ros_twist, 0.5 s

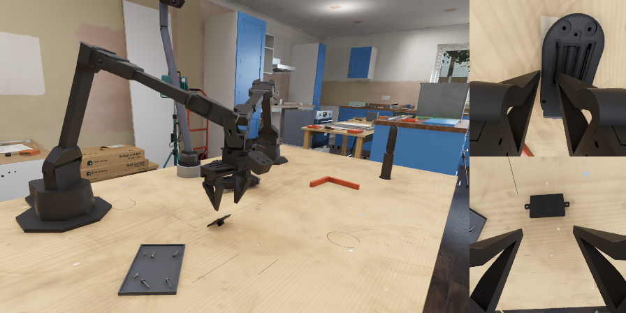R 420 -226 73, 0 0 -100, 4 100 0, 66. L 256 14 46, 1 1 -100, -93 37 -1, 19. Camera 836 -689 337, -64 74 -23, 75 66 4

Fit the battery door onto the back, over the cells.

right_twist: {linear: {x: 0.000, y: 0.000, z: 0.000}, angular: {x: 0.00, y: 0.00, z: 0.00}}
right_gripper: {position: 0.065}
left_twist: {linear: {x: -0.004, y: 0.004, z: 0.041}, angular: {x: -0.03, y: 0.19, z: -0.23}}
left_gripper: {position: 0.019}
